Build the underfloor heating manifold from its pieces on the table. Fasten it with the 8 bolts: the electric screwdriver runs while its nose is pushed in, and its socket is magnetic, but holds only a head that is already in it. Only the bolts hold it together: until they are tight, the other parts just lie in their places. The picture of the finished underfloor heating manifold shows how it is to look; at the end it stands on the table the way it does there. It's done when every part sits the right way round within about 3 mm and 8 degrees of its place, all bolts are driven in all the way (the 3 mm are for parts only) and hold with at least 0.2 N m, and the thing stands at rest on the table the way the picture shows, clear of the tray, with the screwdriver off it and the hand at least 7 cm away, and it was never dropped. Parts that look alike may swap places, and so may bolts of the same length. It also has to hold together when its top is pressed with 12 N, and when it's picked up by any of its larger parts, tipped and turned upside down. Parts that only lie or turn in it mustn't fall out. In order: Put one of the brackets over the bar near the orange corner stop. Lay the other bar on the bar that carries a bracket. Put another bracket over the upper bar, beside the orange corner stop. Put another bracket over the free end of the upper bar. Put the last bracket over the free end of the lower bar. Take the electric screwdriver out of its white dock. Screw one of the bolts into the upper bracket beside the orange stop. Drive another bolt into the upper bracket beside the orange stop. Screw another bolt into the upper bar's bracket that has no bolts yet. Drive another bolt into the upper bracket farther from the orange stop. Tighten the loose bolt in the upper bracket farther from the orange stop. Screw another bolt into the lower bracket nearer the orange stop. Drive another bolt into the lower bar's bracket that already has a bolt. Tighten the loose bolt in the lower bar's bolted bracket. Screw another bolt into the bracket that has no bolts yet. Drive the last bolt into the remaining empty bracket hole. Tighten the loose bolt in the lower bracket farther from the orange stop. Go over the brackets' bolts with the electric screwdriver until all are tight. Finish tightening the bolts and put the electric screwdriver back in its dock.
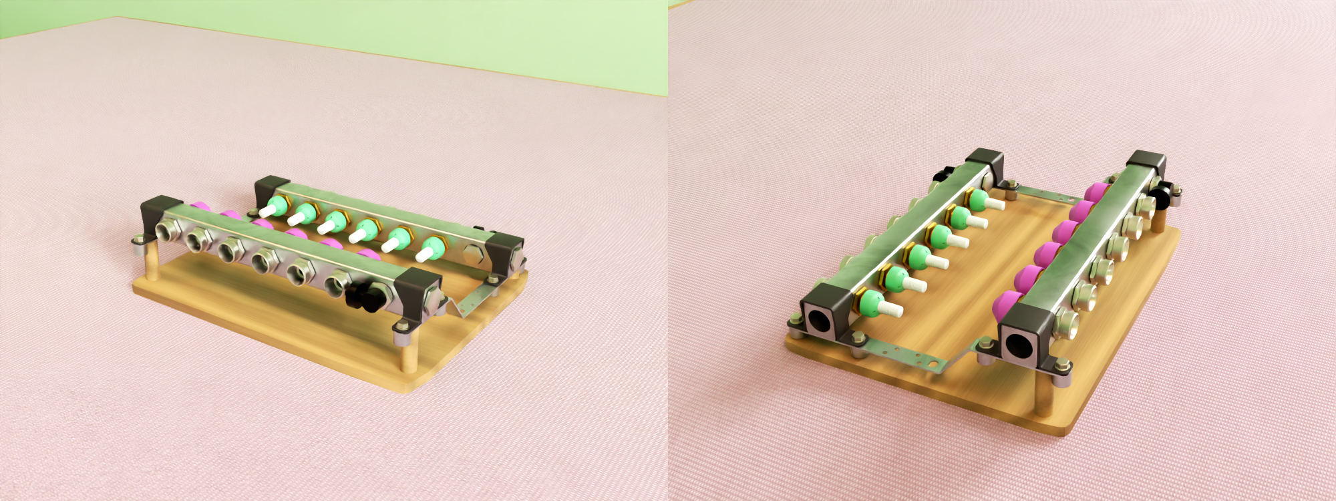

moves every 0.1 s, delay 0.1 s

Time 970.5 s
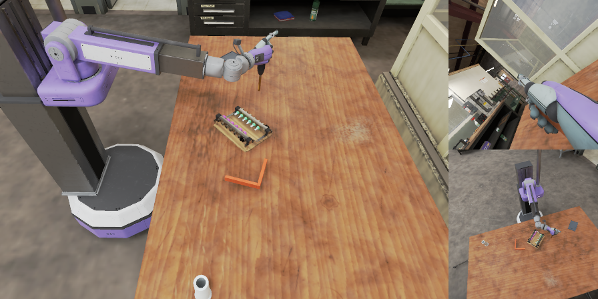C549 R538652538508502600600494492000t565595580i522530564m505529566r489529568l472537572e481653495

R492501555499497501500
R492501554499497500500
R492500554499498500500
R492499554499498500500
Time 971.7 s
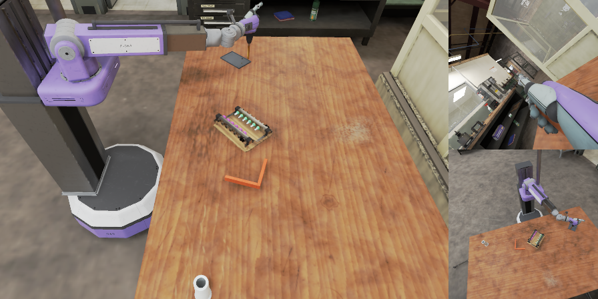C549 R527654606497502600600495504000t565595580i522530564m505529566r489529568l472537572e477655549

R489514548499498500500
R489517544499498500500
R492518532
R494517520499499500500
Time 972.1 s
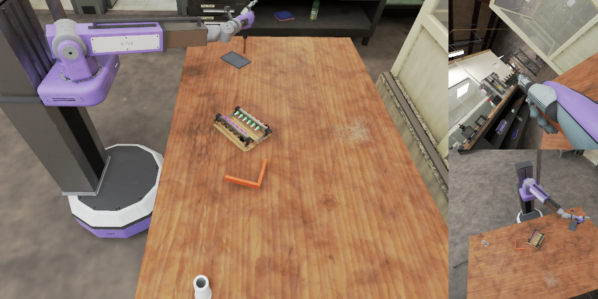C549 R523662627493502600600495507000t565595580i522530564m505529566r489529568l472537572e476662563

R496514508
R498510501
hold
hold
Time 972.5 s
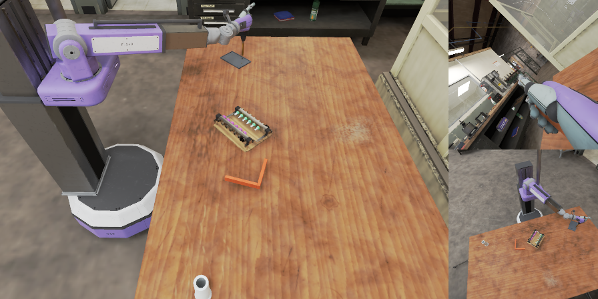C549 R522667629492502600600495508000t565595580i522530564m505529566r489529568l472537572e476666565

R499498499
hold
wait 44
R499500499
R498502498
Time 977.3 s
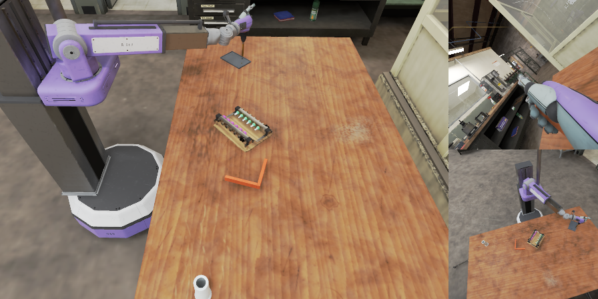C549 R522667629492503600600495508000t565595580i522530564m505529566r489529568l472537572e476666565

R498504498
R498504498
R498503498
R498501498
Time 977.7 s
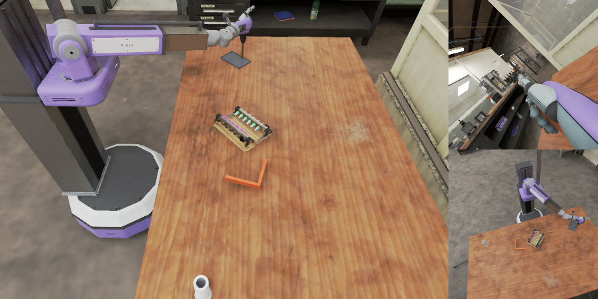C549 R521669629492503600600495508000t565595580i522530564m505529566r489529568l472537572e475668565

R499500499
hold
R499499499
hold
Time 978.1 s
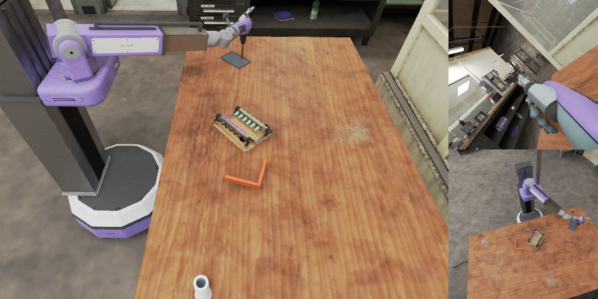C549 R521670628492503600600495508000t565595580i522530564m505529566r489529568l472537572e475668565

hold
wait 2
R497498501500498500500
R494499503500495500500
R489499506500491500500
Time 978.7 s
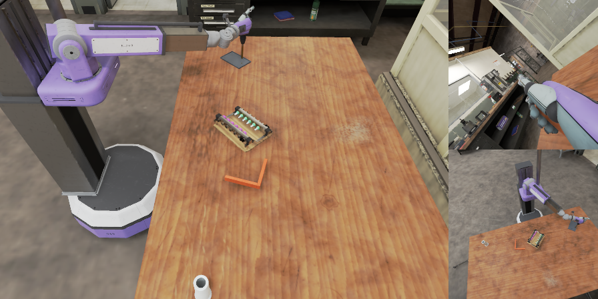C549 R520670629488502599599495512000t565595580i522530564m505529566r489529568l472537572e476668565

R484499509499487500500
R481498511500483500500
R480498511500481500500
R480498511500481500500
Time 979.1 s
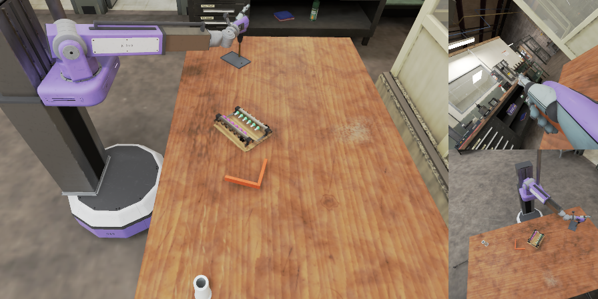C549 R511670634465503594594495535000t565595580i522530564m505529566r489529568l472537572e480668566

R479498511500481500500
R479498510500481500500
R480498509500481500500
R483498508500482500500
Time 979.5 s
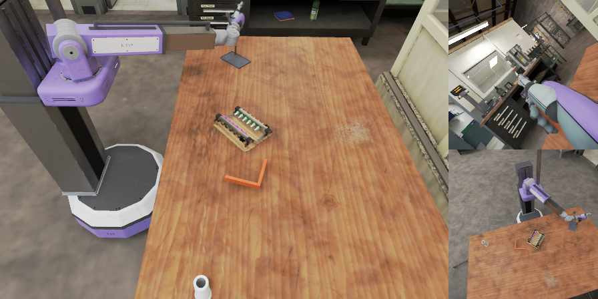C549 R503670638445503583583496555000t565595580i522530564m505529566r489529568l472537572e486668569

R485498507501485500500
R489498506501490500500
R494498506500495499500
R497499505500498499500
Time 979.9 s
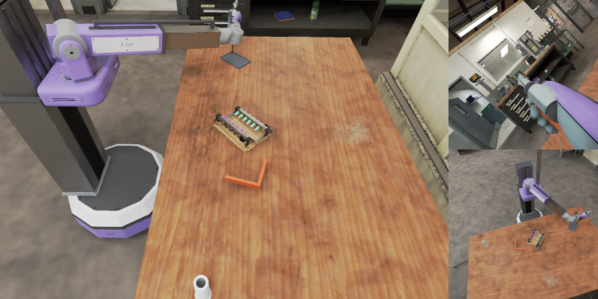C549 R499670640433503575574496567000t565595580i522530564m505529566r489529568l472537572e489669573

R498498505
R498498503
hold
hold
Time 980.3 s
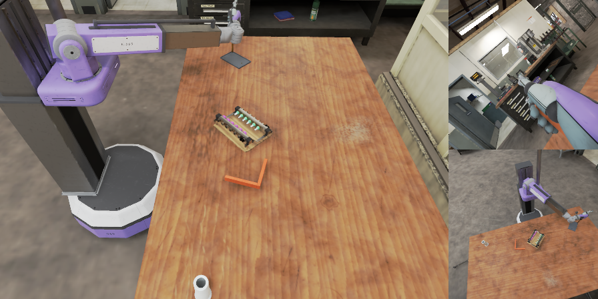C549 R498670642433503574574495567000t565595580i522530564m505529566r489529568l472537572e489669574

hold
hold
hold
hold
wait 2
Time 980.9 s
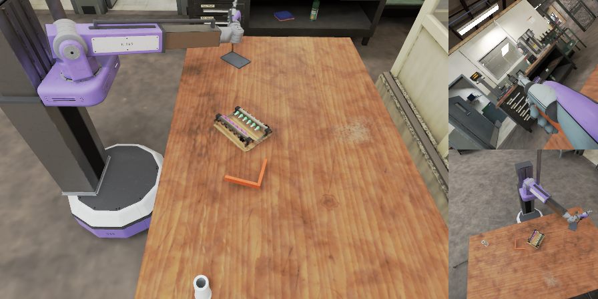C549 R498670642433503574574495567000t565595580i522530564m505529566r489529568l472537572e489669574

hold
hold
hold
R499497498
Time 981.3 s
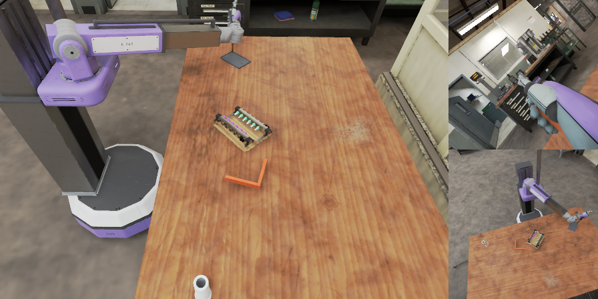C549 R498670642433503574574495567000t565595580i522530564m505529566r489529568l472537572e489669574

R499495498
R497492499
R495489500499499498500
R489487502498498494500
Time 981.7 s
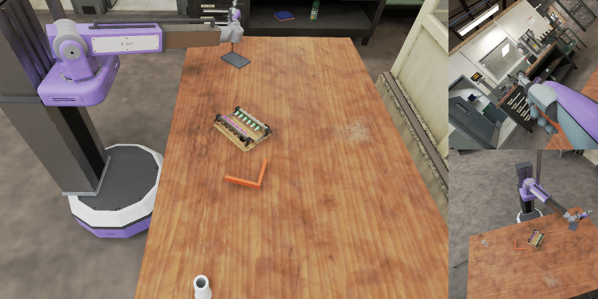C549 R498668642433503574574495567000t565595580i522530564m505529566r489529568l472537572e489667574

R482487505496498489500
R475487507494497485500
R471487508492496483500
R469489508491495482500
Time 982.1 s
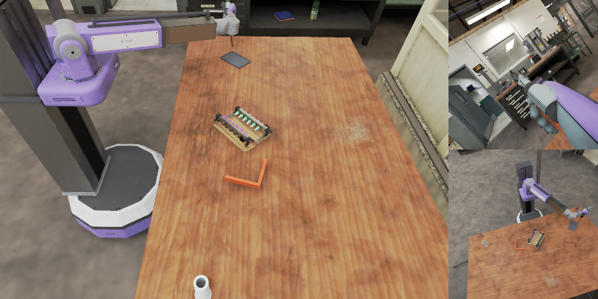C549 R489664644432521570569487571000t565595580i522530564m505529566r489529568l472537572e483657577

R468492508491495482500
R470497505492495482500
R472501503492494482500
R474506501492493482500
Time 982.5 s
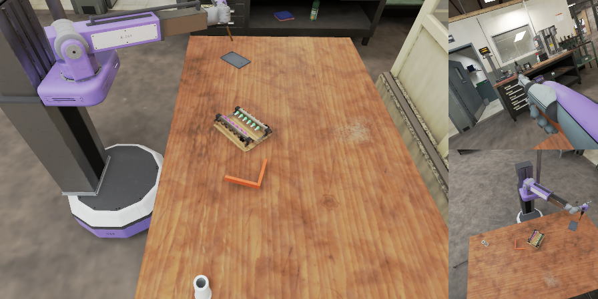C549 R477664647435545562560479578000t565595580i522530564m505529566r489529568l472537572e473649580

R475510501492493482500
R476515499492493483500
R477517496492492483500
R478519494492492483500
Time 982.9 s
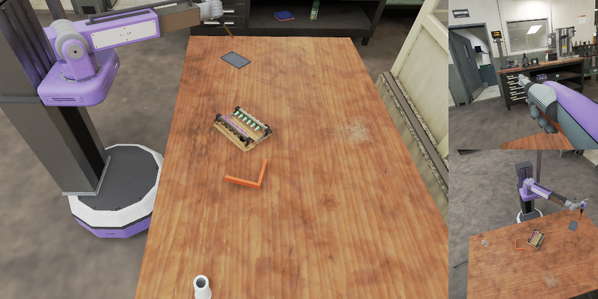C549 R467671646443566549546475585000t565595580i522530564m505529566r489529568l472537572e465646582

R481522493492492483500
R483524492492491483500
R484525490492490483500
R486525488492490483500
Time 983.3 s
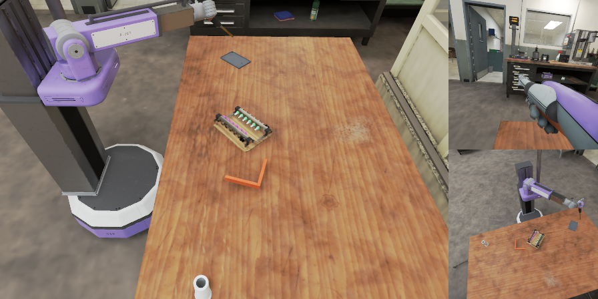C549 R460682643455582536529476593000t565595580i522530564m505529566r489529568l472537572e458648583

R489526486492490484500
R491525485492490484500
R492524484492490484500
R494524482492489484500
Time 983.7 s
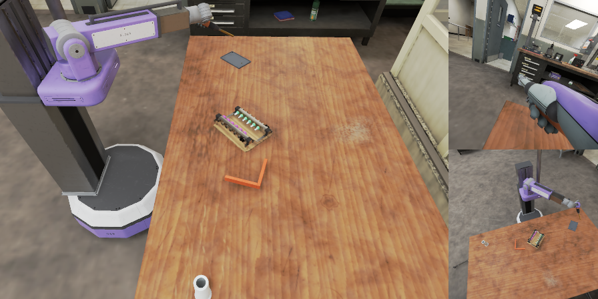C549 R457694636470593521511481598000t565595580i522530564m505529566r489529568l472537572e453651583

R497524480492488485500
R499524478491488485500
R501523476491488485500
R502521475492488486500
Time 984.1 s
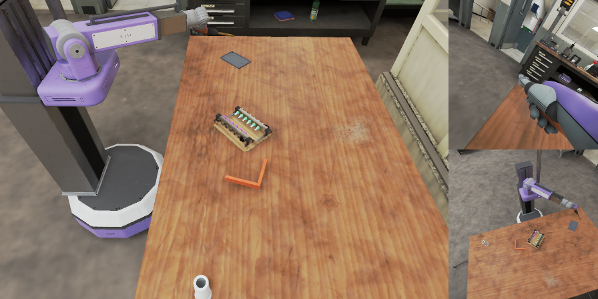C549 R458707626490599505489494599000t565595580i522530564m505529566r489529568l472537572e450655581

R503519474492488486500
R505517474491488486500
R507516474491487487500
R510514473491487487500
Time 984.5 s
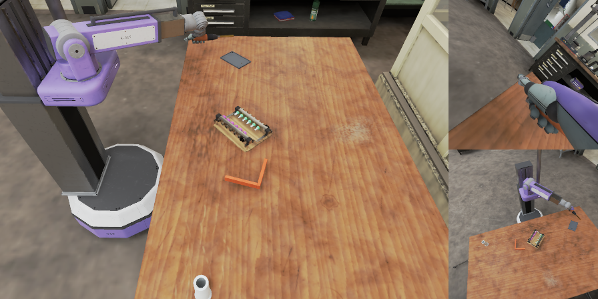C549 R460714616506600495474506596000t565595580i522530564m505529566r489529568l472537572e448657578

R513512473491486488500
R514510473491486488500
R516508473491486488500
R517506473491486488500
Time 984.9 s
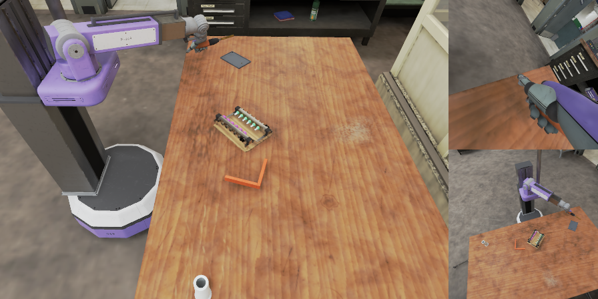C549 R467719605524596486458524587000t565595580i522530564m505529566r489529568l472537572e450659575

R519503473491486489500
R520501473490486490500
R520498474490486490500
R521496476490486490500
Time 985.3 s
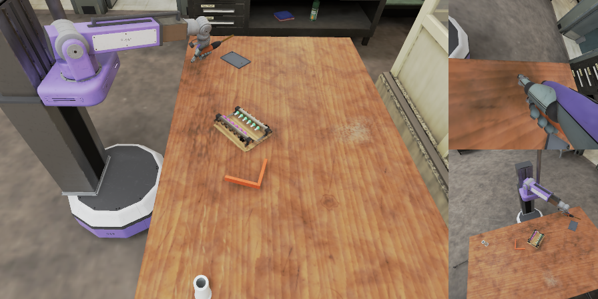C549 R476720594540589480446541573000t565595580i522530564m505529566r489529568l472537572e453659572

R522494477490486491500
R524492478490486491500
R525490479490486492500
R526487481489485492500
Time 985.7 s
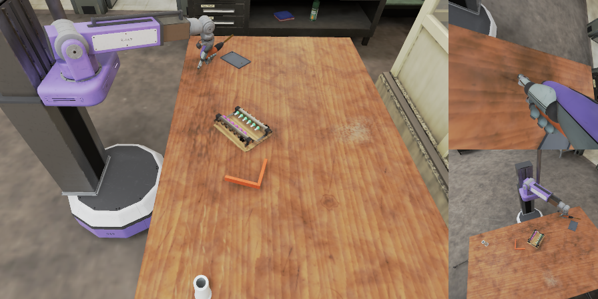C549 R487717585555580477438557554000t565595580i522530564m505529566r489529568l472537572e457657571

R527484483489485492500
R527482485489486493500
R527481486489486493500
R527481488489486494500
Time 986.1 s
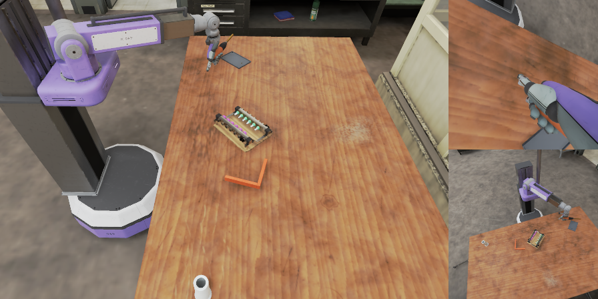C549 R500710578569570479436572527000t565595580i522530564m505529565r489529568l472537572e462653572

R527481490489486494500
R527482493488486494500
R525483495488486495500
R525484497488486495500
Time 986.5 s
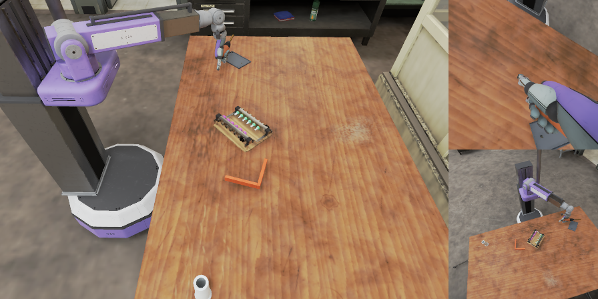C549 R510704576576562481437578503000t565595580i522530564m505529565r489529568l472537572e468649574

R525485499487486496500
R524487501487486496500
R523490504487487497500
R522493506487487497500
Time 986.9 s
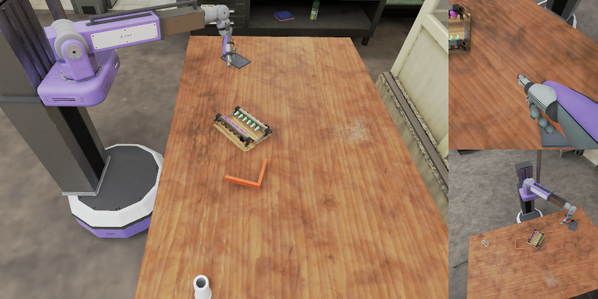C549 R521699576582555486443579476000t565595580i522530564m505529565r489529568l472537572e473649580

R522495508486487497500
R519496509487487498500
R518497510488488498500
R513499507491491498500
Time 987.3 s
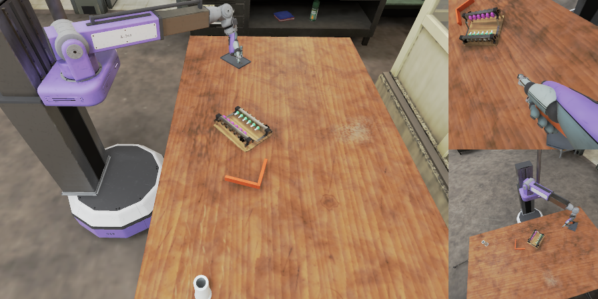C549 R530698580586550491453573451000t565595580i522530564m505529565r489529568l472537572e477652587

R508501504495495499500
R502501501498498500500
R500500500
hold
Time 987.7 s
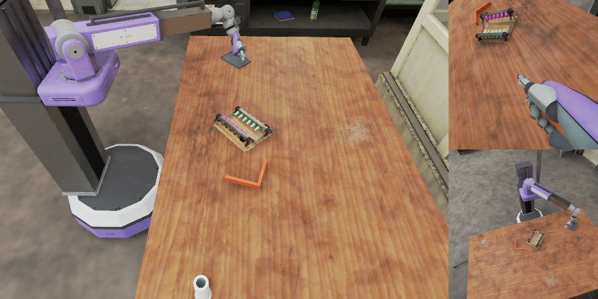C549 R532699582587548492456571445000t565595580i522530564m505529565r489529568l472537572e478654589

R499498500502500501500
hold
R499498499
hold
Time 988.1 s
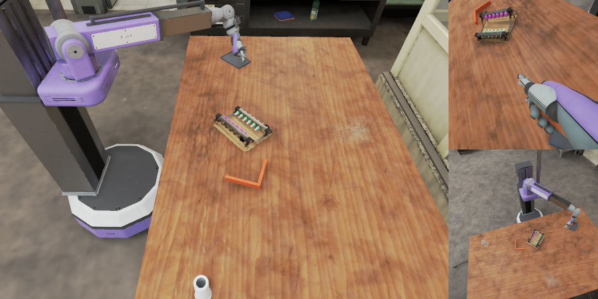C549 R532699582587549493456571446000t565595580i522530564m505529565r489529568l472537572e479654589

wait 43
R497499499501501501500
R494501497501503501500
R490503496500505501500
R486505495500507501500
R485505495500507501500
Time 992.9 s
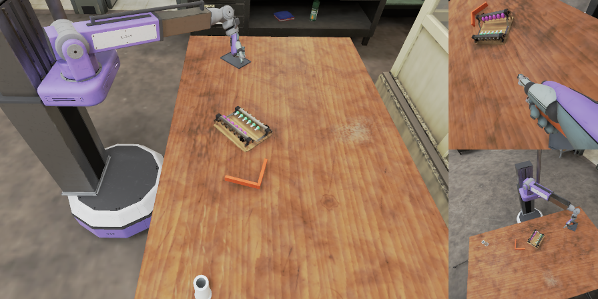C549 R529701580586549487452571448000t565595580i522530564m505529565r489529568l472537572e477655590

R487504495501507500500
R491502496501505500500
hold
R498499499
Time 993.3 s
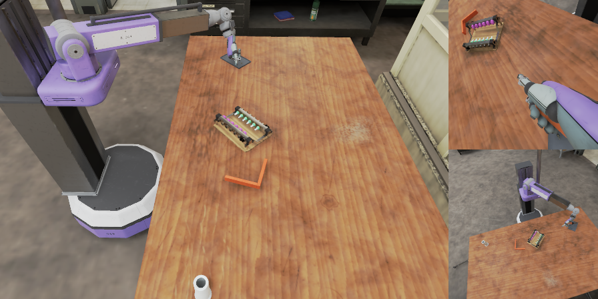C549 R525702579585548481449571452000t565595580i522530564m505529565r489529568l472537572e475657590

hold
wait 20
R499499501
R499501502
R499502503
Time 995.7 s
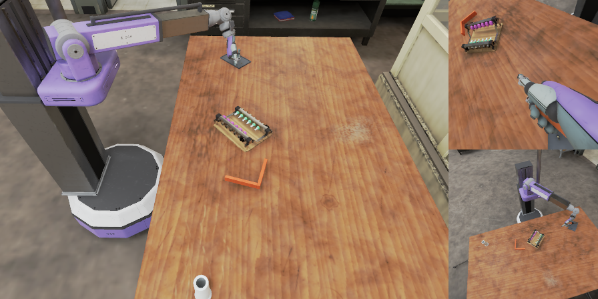C549 R525703579585549481449571452000t565595580i522530564m505529565r489529568l472537572e475657591

R499501502
R499500501
R499501499
hold
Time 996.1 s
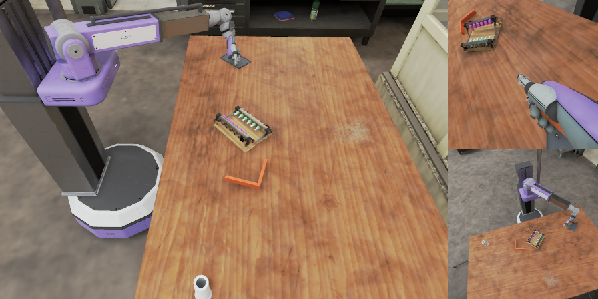C549 R525704580585549481449571452000t565595580i522530564m505529565r489529568l472537572e475658591

R499500499
R500500499i500501496
R500500500
hold
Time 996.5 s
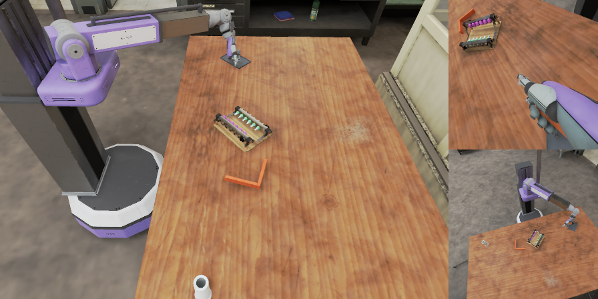C549 R525705580585549482449571452000t565595580i522530564m505529565r489529568l472537572e476659591

R499499501
hold
R499498501
R500497502
hold
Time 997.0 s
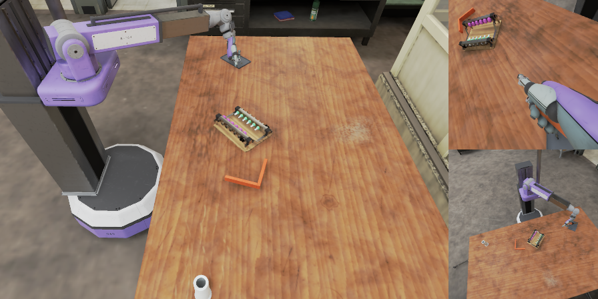C549 R525704580585549482449571452000t565595580i522530564m505529565r489529568l472537572e476658591

R499497502
hold
R498497500
R498496499
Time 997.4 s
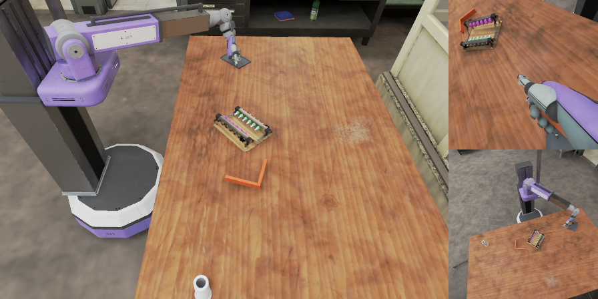C549 R525704581585549482449571451000t565595580i522530563m505529565r489529568l472537573e476658592

R498494498500500499500
R499492498501499498500
R500491499501497494500
R501490500502494490500
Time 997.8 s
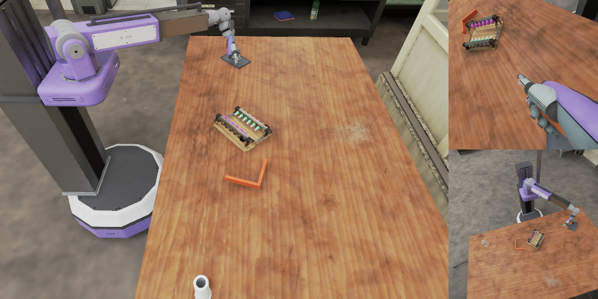C549 R526702580588545484453573450000t565595580i522530563m505529565r489529568l472537573e474657591

R501491502502493487500
R501492502502493487500
R501494502501494490500
R500495501501496494500
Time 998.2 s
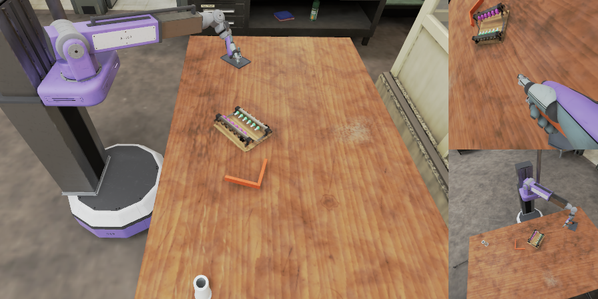C549 R527699582595530493471580448000t565595580i522530563m505529565r489529568l472537573e466659588

R499497501501498497500
hold
hold
hold
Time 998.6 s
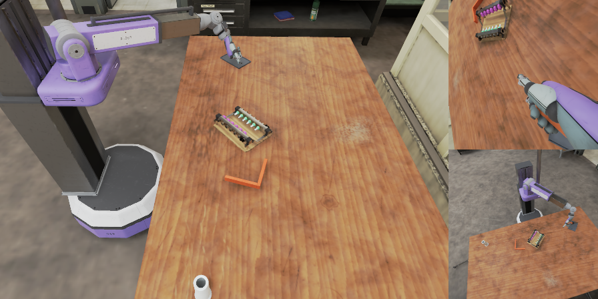C549 R527698582596527494474581447000t565595580i522530563m505529565r489529568l472537572e465660588

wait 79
R499499499
R499501499
R499503499
R498503500
R498502500
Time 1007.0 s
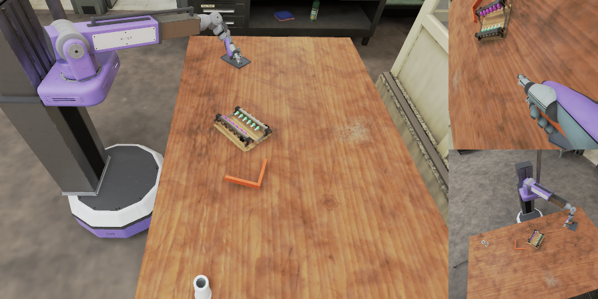C549 R527699582596527494474581447000t565595580i522530563m505529565r489529568l472537573e465661588

R498501500
R499501499
hold
R500500499
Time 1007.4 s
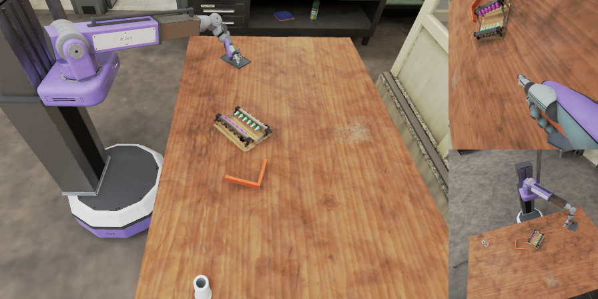C549 R527701582596527494474581447000t565595580i522530563m505529565r489529568l472537572e465662588

hold
R501499499
R501499500
hold
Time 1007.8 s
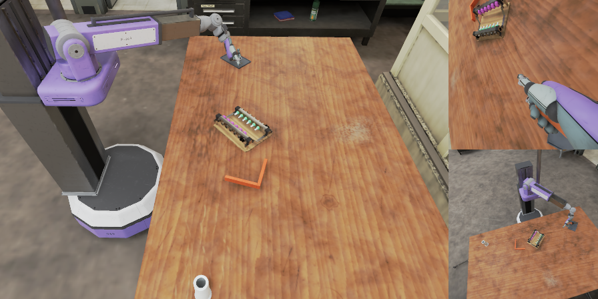C549 R527701582596527495474581448000t565595580i522530563m505529565r489529568l472537572e465662588

hold
R499498500
R499497501
R499496501
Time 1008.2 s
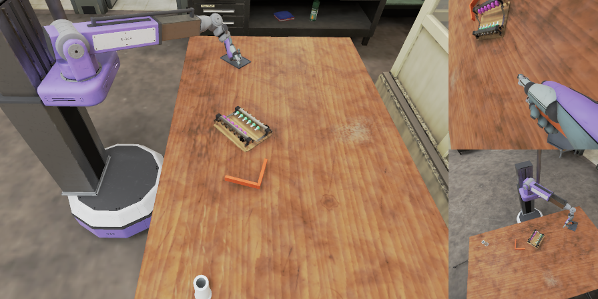C549 R527701583596527495474581448000t565595580i522530563m505529565r489529568l472537572e465662588

hold
R499497500
R499496498
R498495497
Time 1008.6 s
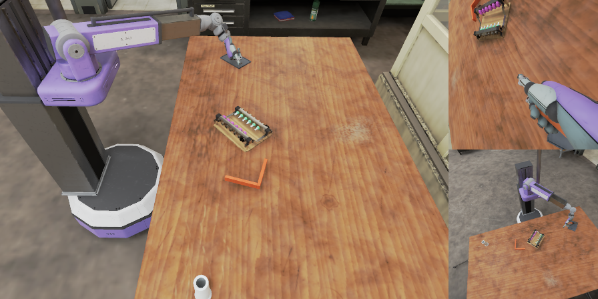C549 R527700583596527495474581447000t565595580i522530563m505529565r489529568l472537572e465662588

R499492496
R499491496
hold
hold
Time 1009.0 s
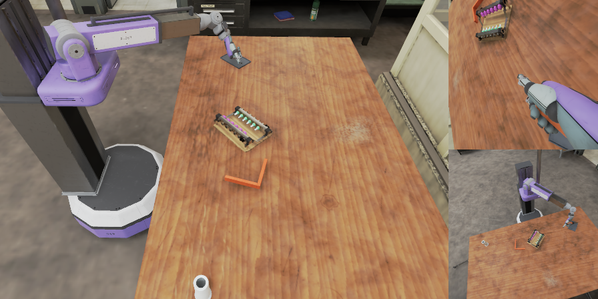C549 R527698582596527494474581447000t565595580i522530563m505529565r489529568l472537572e465660587

hold
hold
hold
hold
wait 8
